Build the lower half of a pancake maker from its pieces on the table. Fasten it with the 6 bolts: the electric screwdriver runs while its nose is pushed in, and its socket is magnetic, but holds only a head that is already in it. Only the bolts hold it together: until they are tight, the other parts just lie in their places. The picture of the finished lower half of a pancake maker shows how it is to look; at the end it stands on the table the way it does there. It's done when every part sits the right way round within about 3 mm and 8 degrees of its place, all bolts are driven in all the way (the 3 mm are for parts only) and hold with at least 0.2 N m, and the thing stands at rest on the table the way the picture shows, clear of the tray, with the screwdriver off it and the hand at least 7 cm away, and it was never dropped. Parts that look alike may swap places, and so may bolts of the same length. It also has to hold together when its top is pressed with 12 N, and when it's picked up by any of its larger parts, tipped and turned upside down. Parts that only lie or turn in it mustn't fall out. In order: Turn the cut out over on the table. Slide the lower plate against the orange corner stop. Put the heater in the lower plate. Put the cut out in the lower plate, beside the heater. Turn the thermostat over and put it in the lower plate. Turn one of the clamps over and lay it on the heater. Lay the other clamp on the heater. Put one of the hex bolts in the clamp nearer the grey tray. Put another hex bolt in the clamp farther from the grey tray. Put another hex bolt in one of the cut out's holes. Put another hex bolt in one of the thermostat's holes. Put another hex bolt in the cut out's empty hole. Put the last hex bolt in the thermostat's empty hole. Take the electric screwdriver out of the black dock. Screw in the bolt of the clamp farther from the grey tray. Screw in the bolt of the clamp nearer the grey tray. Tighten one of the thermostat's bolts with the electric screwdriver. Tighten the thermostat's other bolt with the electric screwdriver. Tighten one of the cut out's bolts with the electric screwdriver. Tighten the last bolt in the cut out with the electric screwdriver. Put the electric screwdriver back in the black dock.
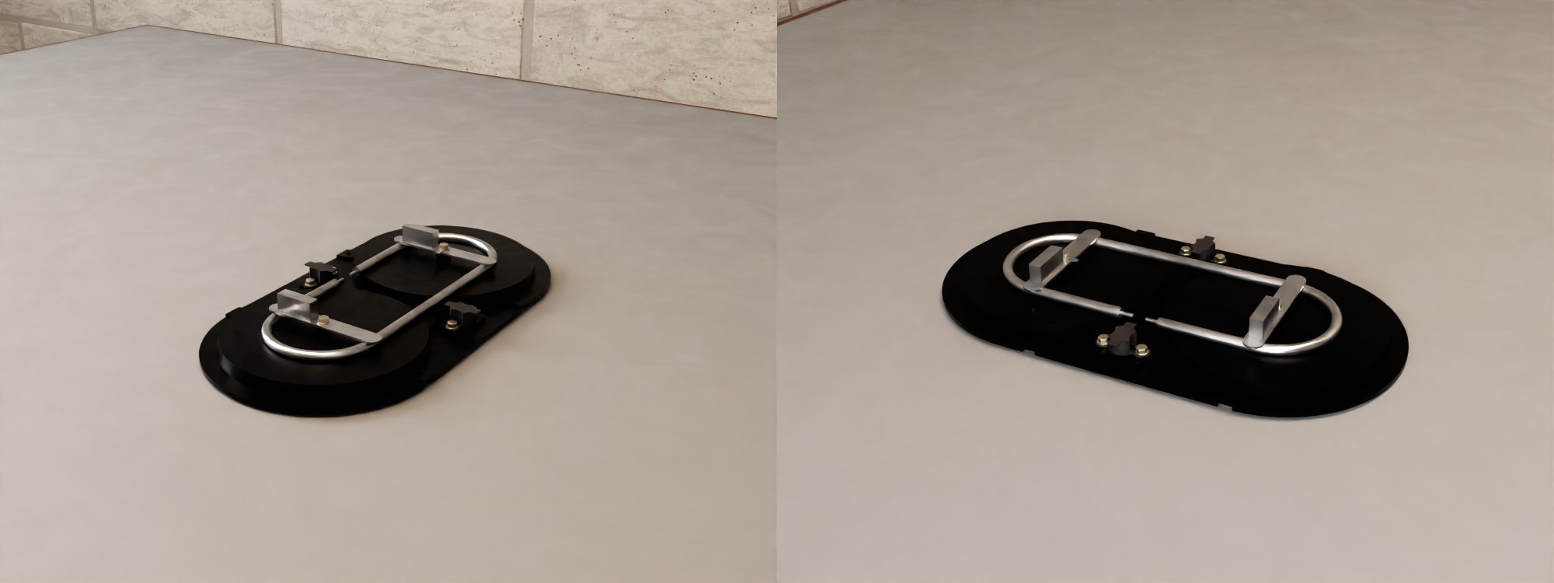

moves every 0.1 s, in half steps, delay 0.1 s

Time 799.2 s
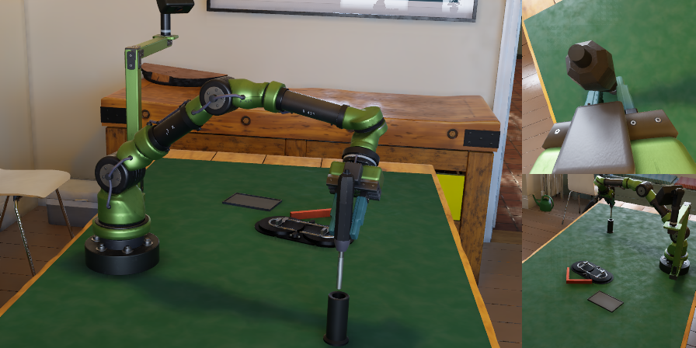C517 R540620559477577440407500537028e481570623

R499528498
R502546499
R503558501e506512488
R501564502
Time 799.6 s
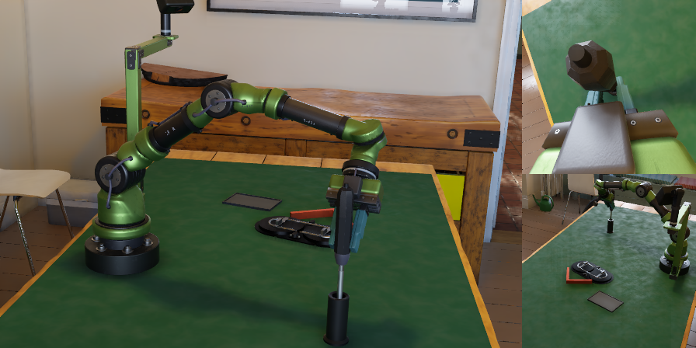C517 R540628558476577441407500537028e482571622

R499558503
R499542503
R498524501
R500508500
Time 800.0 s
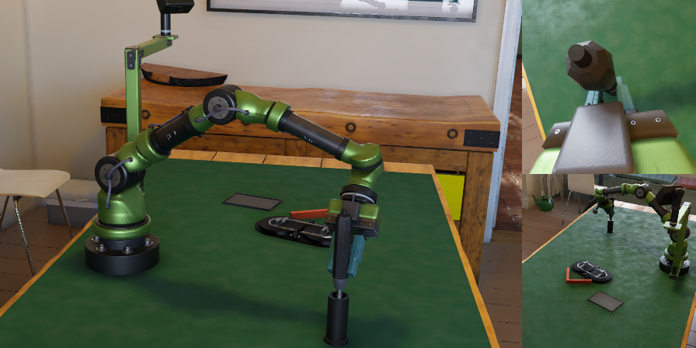C517 R540639558477577440407501537028e483574620

hold
R501498502
hold
hold
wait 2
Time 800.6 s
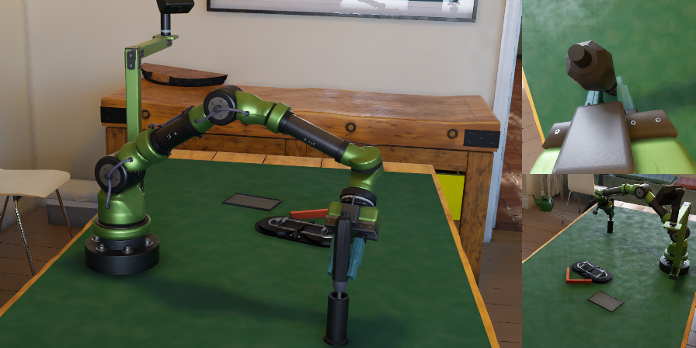C517 R540640558477577440407501537028e483574620

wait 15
R500504500
R500508500
R500514500
R500518500
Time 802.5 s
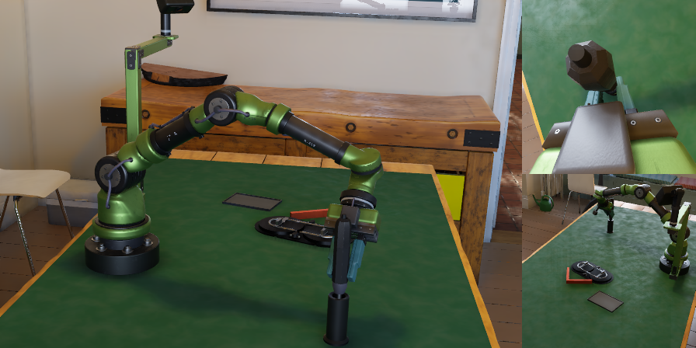C517 R540641558477577440407501537028e484574620

R500518500
R500514500
R498508501
hold
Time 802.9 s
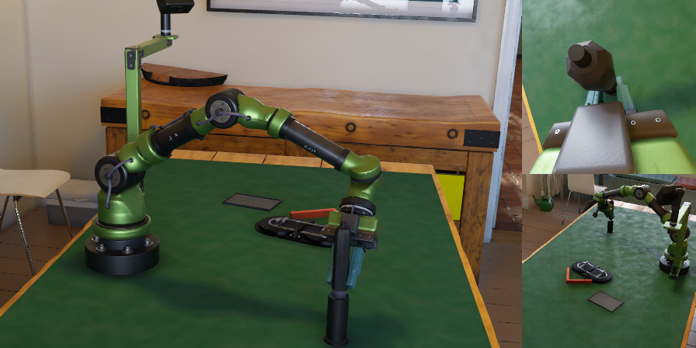C517 R540645558476577441407501537028e484576619

hold
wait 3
R500500500501500502520
hold
hold
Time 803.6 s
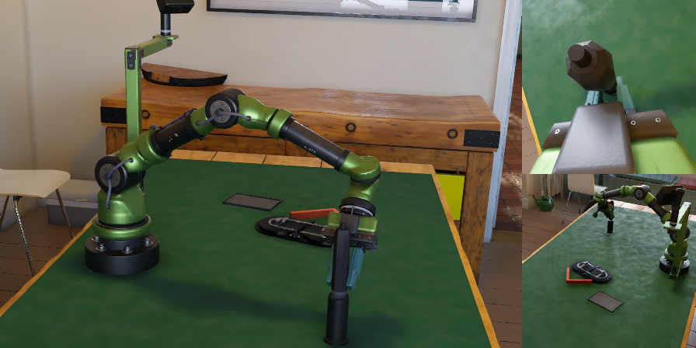C517 R540645558476577441407500537028e484576619

hold
hold
hold
R502498504
